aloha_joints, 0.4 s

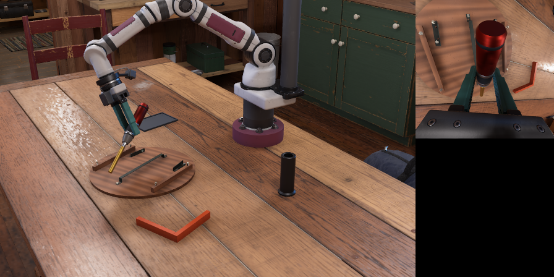R joints 10 50 71 -7 92 -59, 447 8 888, -21 39 -90, -20 88 43, 30. Camera 964 1347 1509, -45 -79 -41, -86 50 -2
[0.172, 0.866, 1.233, -0.119, 1.613, -1.035, 0.38]

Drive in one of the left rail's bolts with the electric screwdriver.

[0.292, 0.783, 1.446, 0.193, 1.511, -0.708, 0.00]
